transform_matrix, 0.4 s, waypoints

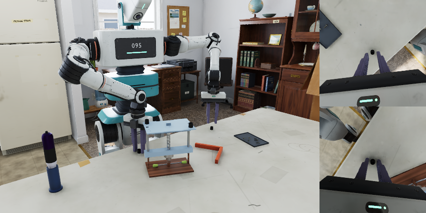R 282 -60 17, -1 -1 -100, 78 62 -1, 30. L 212 411 52, 0 0 -100, -52 -85 1, 30. Base. Camera 1258 -416 542, -86 41 -29, 44 90 -2
right matrix: -0.620 0.785 -0.006 0.282 0.785 0.620 -0.006 -0.060 -0.001 -0.009 -1.000 0.017; gripper: 0.030
left matrix: 0.853 -0.522 -0.003 0.212 -0.522 -0.853 -0.004 0.411 -0.001 0.005 -1.000 0.052; gripper: 0.030
base: 0.000 0.000 0.000

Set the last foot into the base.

right matrix: -0.621 0.784 -0.006 0.282 0.784 0.620 -0.006 -0.060 -0.001 -0.009 -1.000 0.016; gripper: 0.000
